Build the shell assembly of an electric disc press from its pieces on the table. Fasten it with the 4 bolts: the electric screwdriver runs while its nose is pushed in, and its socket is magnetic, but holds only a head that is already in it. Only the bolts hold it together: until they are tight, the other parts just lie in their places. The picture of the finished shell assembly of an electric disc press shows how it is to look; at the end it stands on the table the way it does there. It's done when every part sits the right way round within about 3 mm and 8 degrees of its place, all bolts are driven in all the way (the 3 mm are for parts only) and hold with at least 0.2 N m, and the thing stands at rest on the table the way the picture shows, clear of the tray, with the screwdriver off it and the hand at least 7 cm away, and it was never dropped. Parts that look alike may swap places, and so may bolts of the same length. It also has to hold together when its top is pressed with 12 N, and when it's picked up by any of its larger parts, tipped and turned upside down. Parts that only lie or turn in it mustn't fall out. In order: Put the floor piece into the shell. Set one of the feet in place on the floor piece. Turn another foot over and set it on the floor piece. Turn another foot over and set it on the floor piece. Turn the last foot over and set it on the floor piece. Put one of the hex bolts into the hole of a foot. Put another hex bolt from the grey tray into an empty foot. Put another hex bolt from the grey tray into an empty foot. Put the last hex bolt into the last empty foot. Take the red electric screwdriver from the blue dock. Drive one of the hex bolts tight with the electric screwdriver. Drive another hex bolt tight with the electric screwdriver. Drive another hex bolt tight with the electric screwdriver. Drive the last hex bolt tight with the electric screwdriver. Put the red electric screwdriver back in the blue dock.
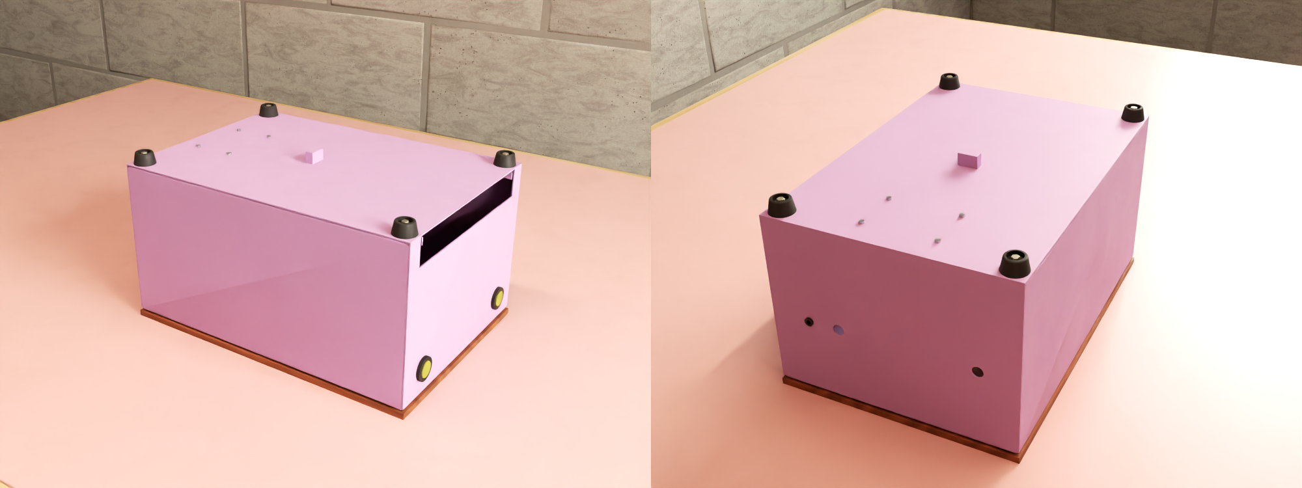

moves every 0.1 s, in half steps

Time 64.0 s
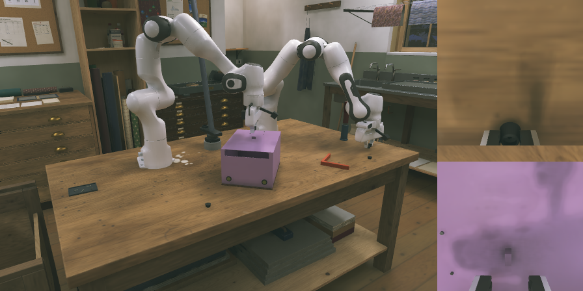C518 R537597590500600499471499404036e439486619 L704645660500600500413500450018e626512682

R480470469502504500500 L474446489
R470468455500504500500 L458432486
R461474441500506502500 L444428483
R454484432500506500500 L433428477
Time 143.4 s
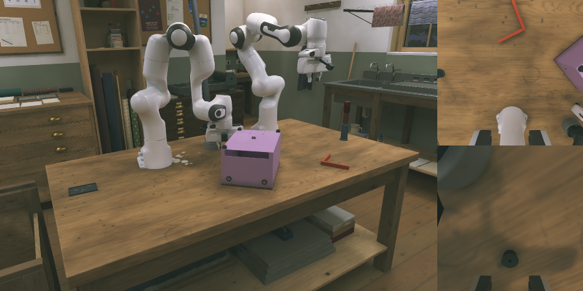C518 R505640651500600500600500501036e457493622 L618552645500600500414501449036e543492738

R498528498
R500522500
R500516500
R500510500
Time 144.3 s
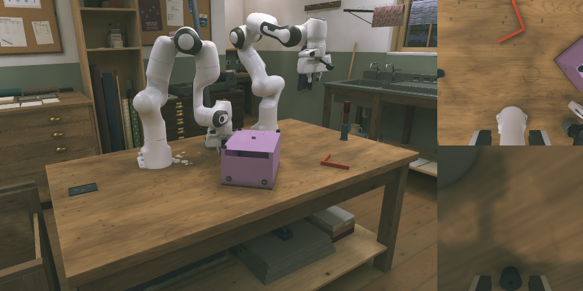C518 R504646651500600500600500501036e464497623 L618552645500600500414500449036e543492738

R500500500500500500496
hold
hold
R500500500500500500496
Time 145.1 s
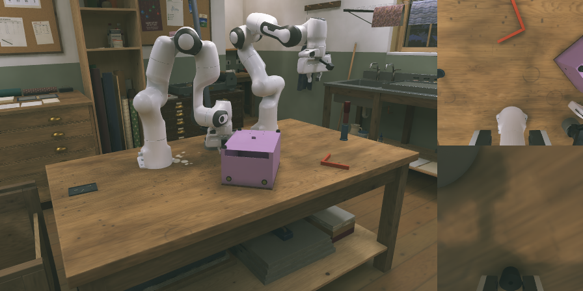C518 R504646651500600500600500501021e464497623 L618552645500600500414500449036e543492738

hold
R500500500500500500496
hold
R500500500500500500496
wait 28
R500492498 L498496498
R502482498 L495490497498500502500
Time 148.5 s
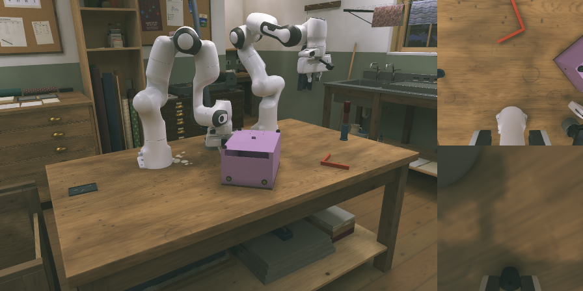C518 R504645651500600500600500501020e464497622 L618551645500600500414500449036e543492738

R505462497 L489486492495502507500
R505444497 L484484487491504513500
R507436495 L479486482491506516500
R507440493500500500500 L478488479488508518500
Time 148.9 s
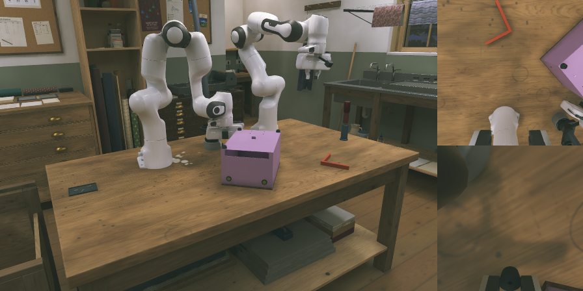C518 R506633650500600500600500501020e452490622 L614548641491599494413489453036e545491739

R508442491 L478490479488508518500
R508442491 L476492479486508520500
R510438490500502498500 L472494476483508523500
R512434490503502496500 L469498473480510527500
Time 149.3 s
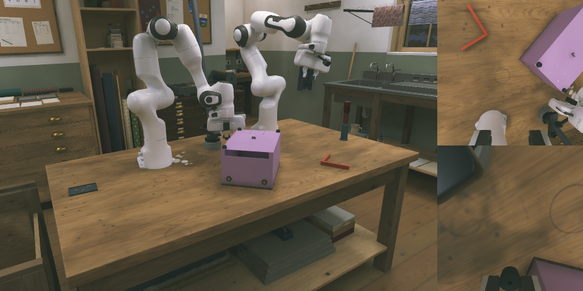C518 R508621648502600501600498500020e434485634 L609546637475595484413470461036e549490740

R514426489504502493500 L463502468478512530500
R522414484506504489500 L453506458473514535500
R531404480509508485500 L443510448466514538500
R536400474512508482500 L436514442464512540500
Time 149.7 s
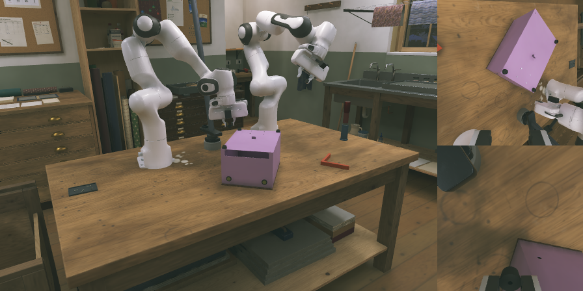C518 R513602644511599506599489496020e414485644 L598548627449580469421442479036e556488740

R536402471514508480500 L432514442463512542500e533490486
R538406465516510479500 L430518441461512541500
R540410461517510477500 L430520441460510539500
R543412458517510477500 L430520441460508539500
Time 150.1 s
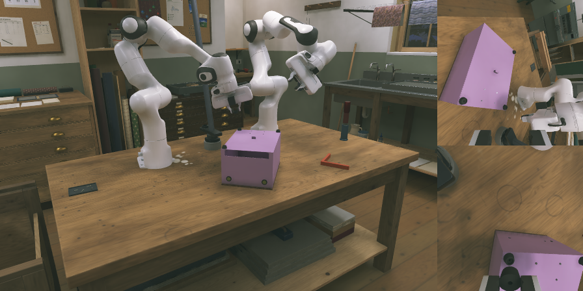C518 R521582636528595516596474488020e402487645 L583551614426551457441419506036e564486736

R542414453519510477500 L430516443458506539500
R543416447522510474500 L430516443458504539500
R544418443522510472500 L431514446462502535500
R543424439524510472500 L432512450468502530500
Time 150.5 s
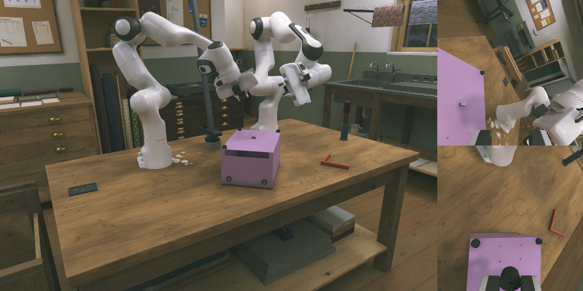C518 R530565625547584527588459476020e399487641 L568554602415516450464412532036e573483724

R540432432528510471500 L436508455473500523500
R539440426531512467500 L444508462482500517500
R536450421534512464500 L457506471489500512500
R528462420538510463500 L469502480
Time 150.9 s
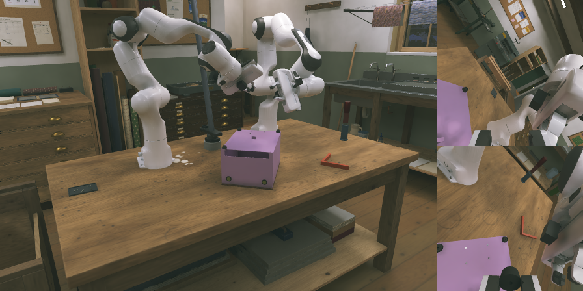C518 R537553611565566538575448461020e401485633 L558555595414501450474413543036e575483713

R520476420540508463500 L480502488
R515488423542508461500
R514500431544508462500 L498500500
R513510443542506461500
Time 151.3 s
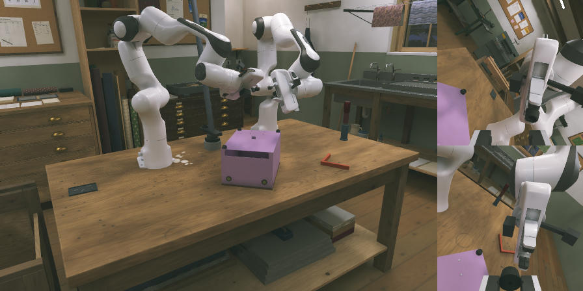C518 R541550595582532548557444440020e408484624 L555556593414500449475413543036e575483712

R513518456537504467500 L500500500
R514522470530502473500
R513518484522500480500
R513514494514500489500
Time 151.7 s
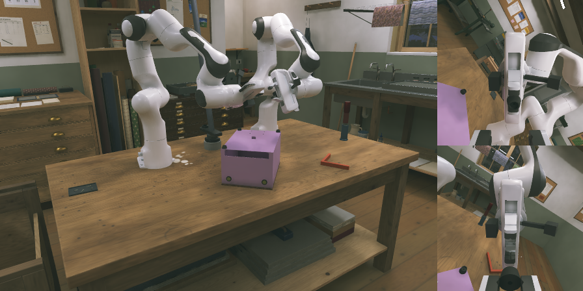C518 R544555587587502550544449426020e420483618 L555556593414500449475413543036e575483712

R510510500
R505506503
hold
hold
hold
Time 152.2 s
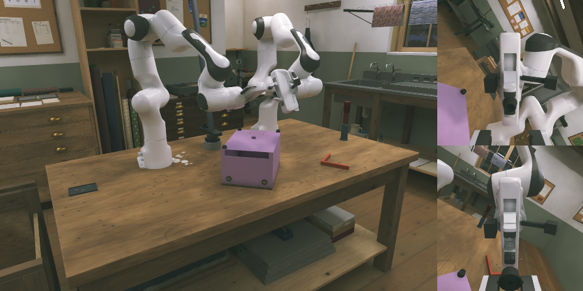C518 R545555588587501550544450425020e423484617 L555556593414500449475413543036e575483712

hold
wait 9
L495500497
L487500493
L480500488
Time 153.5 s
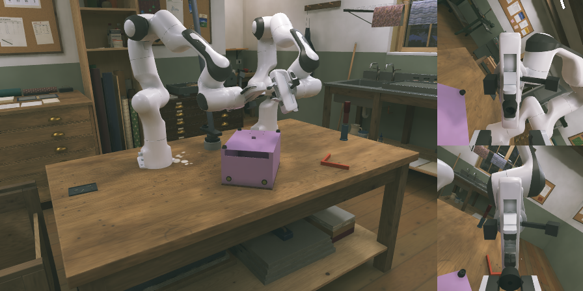C518 R545556588587501550544450425020e423484617 L554556592414500450475413543036e575483711

L474500485
L471500484
L474500485
L480502488
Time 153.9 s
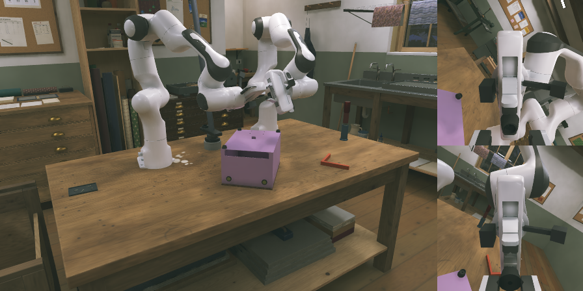C518 R545555588587501550544450425020e423484617 L548556589414500450475413543036e575483709

L485502491
L491500496
L495498497
L496498497
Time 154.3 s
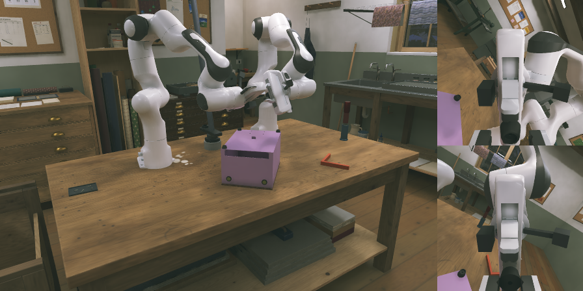C518 R545555588587501550544450425020e423484617 L546556588414500450475413543036e574483708

hold
L498500500
L498500500498500500496
hold
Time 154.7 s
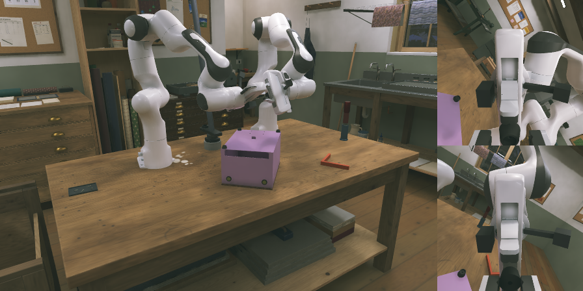C518 R545555588587501550544450425020e423484617 L546556588414500450474414544036e574483708

hold
L502500500502500500496
hold
L500500500500500500496
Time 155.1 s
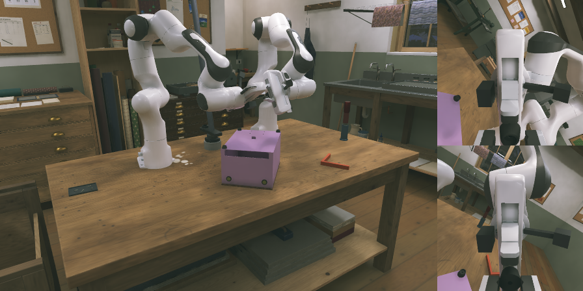C518 R545555588587501550544450425020e423484617 L546556588414500450475413543025e574483708

hold
L500500500500500500496
hold
L500500500500500500496
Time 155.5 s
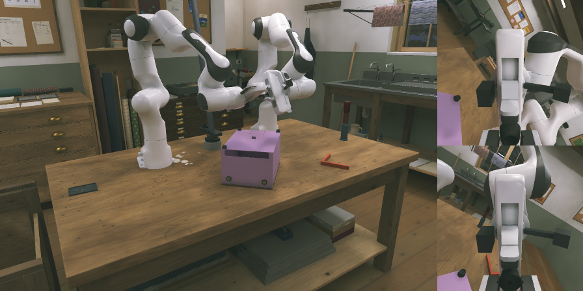C518 R545555588587501550544450425020e423484617 L546556588414500450475414543019e574483708

hold
L500500500500500500496
hold
L500500500500500500496
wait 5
R500500500500500498516
hold
hold
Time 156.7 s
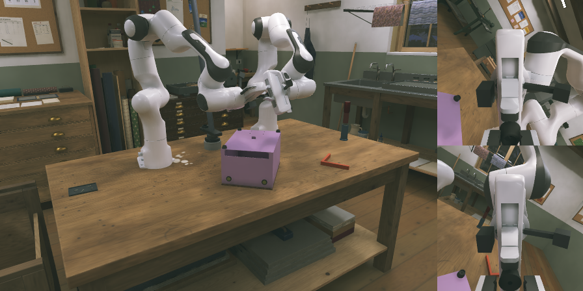C518 R545556588587500550543450425033e423484617 L546556588414500450475414543018e574483708

hold
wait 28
R498500498 L502500500
R491502494 L508502500500500498500
R478502486502500502500 L515506499504500493500
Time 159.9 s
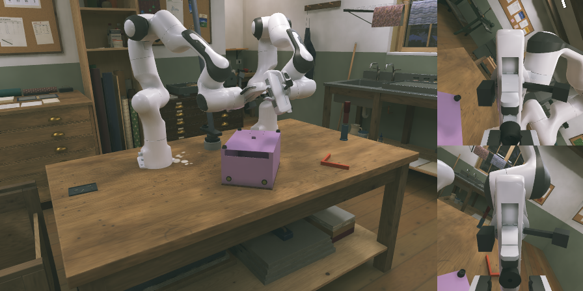C518 R544556587587500550543450425036e423484617 L546556588414501450474414543018e574483708

R463504478505500507500 L518512493509500485500
R447506469507500514496 L519520487513500478500
R434510462514500521500 L518528479519500467500
R425512457520504531500 L514532468524500460500
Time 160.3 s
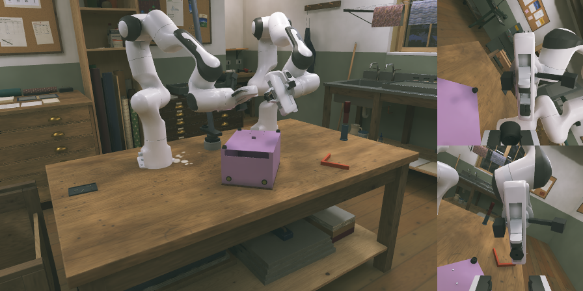C518 R534557581587505550547459422032e417483618 L551560585415519451461415535018e574484707

R421514458526506542496 L506536458528500452500
R416516459530506547500 L501542451528500451500
R412518458531508549496 L497544444529498449500
R410520460531512551500 L496546440529498449500
